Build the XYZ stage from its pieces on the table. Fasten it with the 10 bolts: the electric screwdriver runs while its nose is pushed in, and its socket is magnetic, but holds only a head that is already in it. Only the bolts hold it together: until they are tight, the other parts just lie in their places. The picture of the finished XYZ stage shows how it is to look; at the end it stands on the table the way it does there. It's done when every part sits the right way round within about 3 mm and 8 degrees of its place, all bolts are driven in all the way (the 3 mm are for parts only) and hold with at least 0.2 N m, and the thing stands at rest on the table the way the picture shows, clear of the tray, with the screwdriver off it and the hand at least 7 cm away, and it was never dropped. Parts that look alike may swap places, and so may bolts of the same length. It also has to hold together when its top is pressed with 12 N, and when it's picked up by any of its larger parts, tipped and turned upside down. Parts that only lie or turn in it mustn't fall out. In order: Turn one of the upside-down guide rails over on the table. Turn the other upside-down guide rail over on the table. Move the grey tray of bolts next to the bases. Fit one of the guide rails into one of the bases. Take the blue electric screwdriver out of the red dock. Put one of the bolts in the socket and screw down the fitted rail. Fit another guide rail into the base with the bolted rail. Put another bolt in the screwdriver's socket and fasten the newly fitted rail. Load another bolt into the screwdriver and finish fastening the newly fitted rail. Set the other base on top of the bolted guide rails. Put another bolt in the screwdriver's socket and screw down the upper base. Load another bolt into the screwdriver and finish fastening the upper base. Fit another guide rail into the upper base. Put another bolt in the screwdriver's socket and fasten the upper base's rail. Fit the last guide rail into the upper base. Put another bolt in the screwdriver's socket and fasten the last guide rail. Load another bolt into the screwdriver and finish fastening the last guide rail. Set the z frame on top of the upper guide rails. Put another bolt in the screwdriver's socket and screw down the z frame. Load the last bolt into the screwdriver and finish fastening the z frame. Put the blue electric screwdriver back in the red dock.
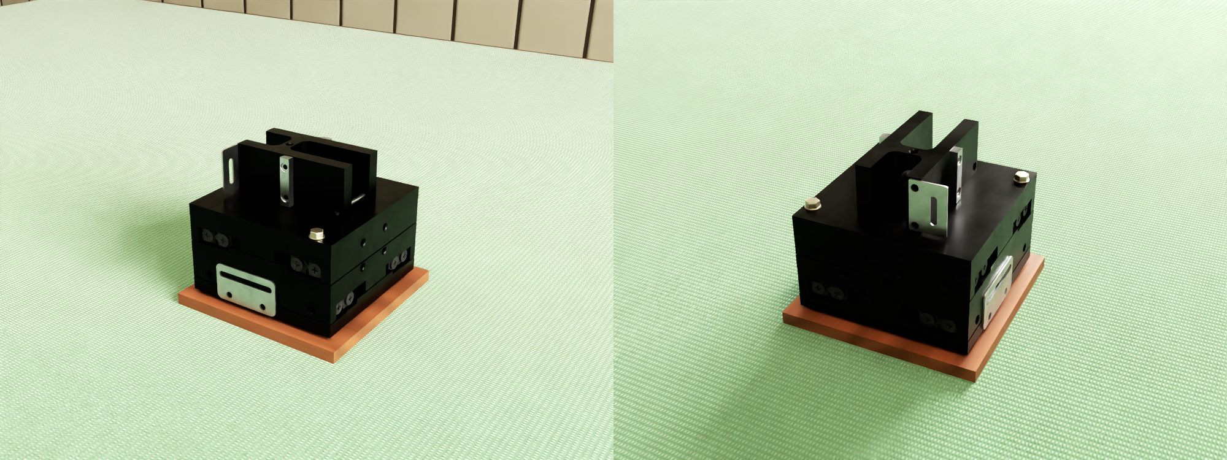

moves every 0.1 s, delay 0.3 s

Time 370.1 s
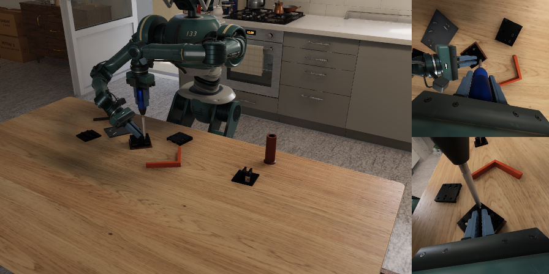C527 R431688624572561468459501409009e372650717 L436652624503600498584496446035e506593599

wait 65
R500501500
R500503500 L501501500
R500505500500499501500 L501502500
R500505500 L501503501
R500503500500500500500 L500503501
R500502501 L500503500
R500502501 L500502500
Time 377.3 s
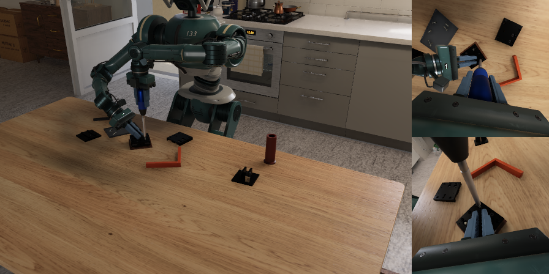C527 R431690624572562469460501409009e373650716 L436653624503600498584496446035e507593599

R500502500 L500502500
L500501500
L500501500
hold
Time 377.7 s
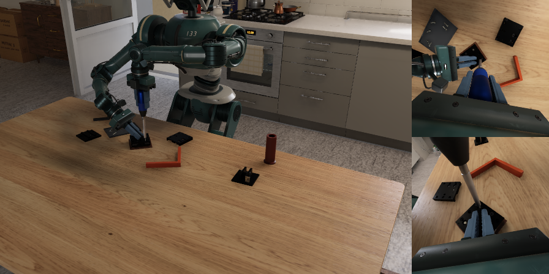C527 R431690624572561468459501409009e373650717 L436655624503600498584496446035e507594599

L500500500
hold
hold
hold
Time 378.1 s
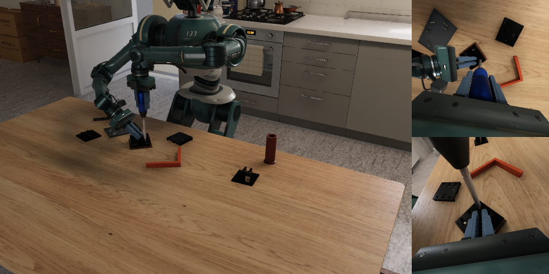C527 R431690624572561468459501409009e373650717 L436655624503600498584496446035e507594599

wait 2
L500500500
L500502500
L500504500500501500500
L500505500
L500506500
L500506500500501500500
L500507500
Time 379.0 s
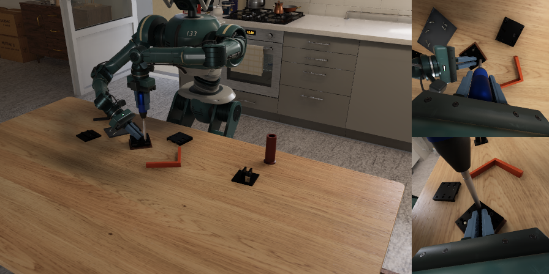C527 R431690624572561468459501409009e373650717 L436656624503600498584496445035e507595599

hold
hold
L500504500501501500500
R500500500500500500500 L500500500500500500500
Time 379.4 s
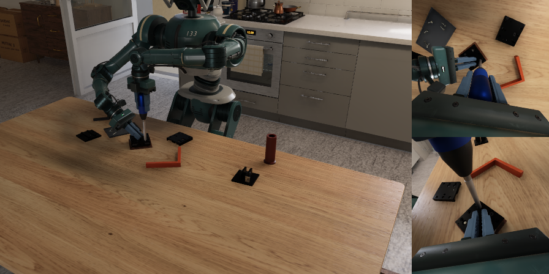C527 R431690624572561468459501409009e373650717 L436658624503600497583496444035e506596599

hold
L500501500
hold
hold
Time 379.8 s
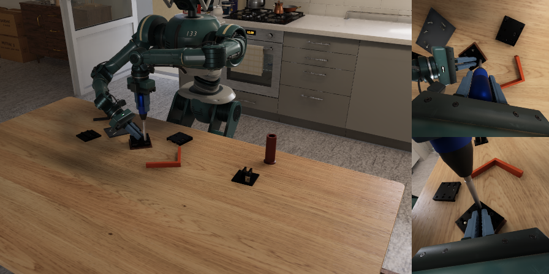C527 R431690624572561468459501409009e373650717 L436657624503600497583496444035e506595599

hold
L500504500
L500505500
L500505500500501500500
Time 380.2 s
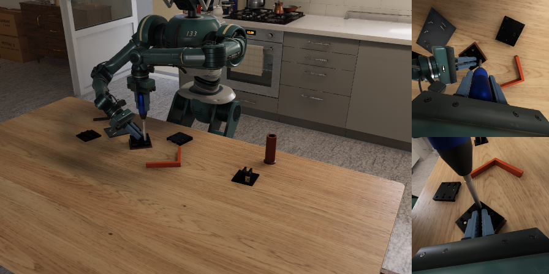C527 R431690624572561468459501409009e373650717 L436657624503600497583496444035e506595599

hold
hold
L500505499500501500500
hold
